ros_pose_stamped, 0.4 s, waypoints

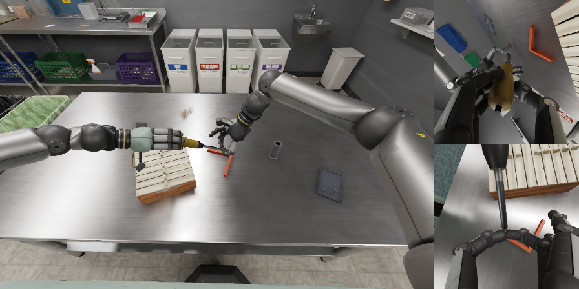R 575 -5 169, -16 50 -85, 95 31 0, 0, tips 0 -9 129, 23 78 145, 0 5 131, -23 78 145. L 525 147 266, 33 -85 -41, 46 53 -71, 30, tips 0 19 143, 23 -13 144, 0 -29 146, -23 -14 145. Base. Camera 134 3 698, 66 1 -75, 2 -100 0
right_pose: {position: {x: 0.5750, y: -0.0051, z: 0.1690}, orientation: {x: -0.566, y: -0.777, z: -0.163, w: 0.221}}
right_gripper: {position: 0.0000}
right_thumb: {thumb_x: 0.0000, thumb_y: -0.0089, thumb_z: 0.1289}
right_index: {index_x: 0.0230, index_y: 0.0780, index_z: 0.1449}
right_middle: {middle_x: 0.0000, middle_y: 0.0050, middle_z: 0.1307}
right_ring: {ring_x: -0.0230, ring_y: 0.0779, ring_z: 0.1448}
left_pose: {position: {x: 0.5247, y: 0.1467, z: 0.2661}, orientation: {x: 0.126, y: 0.832, z: -0.468, w: 0.271}}
left_gripper: {position: 0.0300}
left_thumb: {thumb_x: 0.0000, thumb_y: 0.0188, thumb_z: 0.1435}
left_index: {index_x: 0.0230, index_y: -0.0127, index_z: 0.1440}
left_middle: {middle_x: 0.0000, middle_y: -0.0289, middle_z: 0.1461}
left_ring: {ring_x: -0.0230, ring_y: -0.0142, ring_z: 0.1450}
base: {forward: 0.0000, left: 0.0000, turn_left: 0.000}

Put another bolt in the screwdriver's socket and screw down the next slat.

right_pose: {position: {x: 0.5743, y: -0.0031, z: 0.1704}, orientation: {x: -0.565, y: -0.778, z: -0.165, w: 0.222}}
right_thumb: {thumb_x: 0.0000, thumb_y: -0.0037, thumb_z: 0.1259}
right_index: {index_x: 0.0230, index_y: 0.0785, index_z: 0.1446}
right_middle: {middle_x: 0.0000, middle_y: -0.0041, middle_z: 0.1252}
right_ring: {ring_x: -0.0230, ring_y: 0.0788, ring_z: 0.1448}
left_pose: {position: {x: 0.5271, y: 0.1383, z: 0.2615}, orientation: {x: 0.126, y: 0.831, z: -0.468, w: 0.272}}
left_gripper: {position: 0.0153}
left_thumb: {thumb_x: 0.0000, thumb_y: -0.0082, thumb_z: 0.1299}
left_index: {index_x: 0.0230, index_y: -0.0066, index_z: 0.1420}
left_middle: {middle_x: 0.0000, middle_y: 0.0029, middle_z: 0.1347}
left_ring: {ring_x: -0.0230, ring_y: -0.0072, ring_z: 0.1420}
